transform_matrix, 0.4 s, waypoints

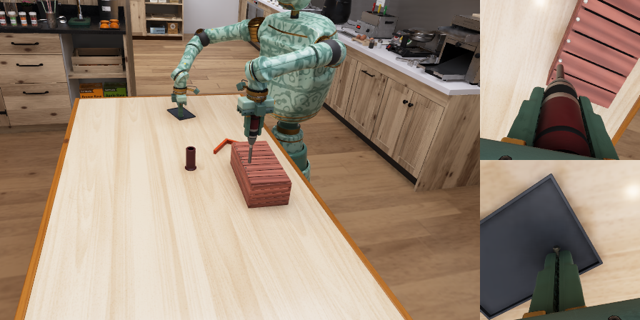R 462 -347 776, 0 0 -100, 33 94 0, 2. L 605 400 1035, 0 0 -100, -97 25 0, 33. Base. Camera 1341 1231 1575, -55 -66 -51, -79 60 7
right matrix: -0.944 0.329 -0.003 0.462 0.329 0.944 -0.002 -0.347 0.002 -0.003 -1.000 0.776; gripper: 0.002
left matrix: -0.249 -0.968 0.002 0.605 -0.968 0.249 -0.004 0.400 0.004 -0.003 -1.000 1.035; gripper: 0.033
base: 0.000 0.000 0.000

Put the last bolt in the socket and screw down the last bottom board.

right matrix: -0.941 0.337 -0.003 0.463 0.337 0.941 0.008 -0.339 0.005 0.006 -1.000 0.794; gripper: 0.004
left matrix: -0.249 -0.968 0.002 0.605 -0.968 0.249 -0.004 0.400 0.004 -0.003 -1.000 1.036; gripper: 0.000
